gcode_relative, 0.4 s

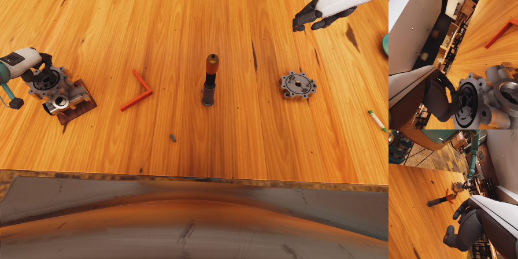R 531 -245 283, 35 12 -93, -23 97 3, 10, tips 17 30 107, 18 64 108, 7 44 74. L 510 494 124, 38 20 -90, -87 41 -27, 1, tips 18 -34 106, 19 -55 108, 7 -45 63. Base. Head 3 66. Camera 122 3 593, 40 2 -92, 4 -100 0

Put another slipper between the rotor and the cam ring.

T1 G91 G1 X0.0 Y0.0 Z0.0 A0.0 B0.0 C0.0 S9.4
T2 G91 G1 X-1.0 Y-0.1 Z0.0 A3.7 B-2.2 C-0.6 S0.1
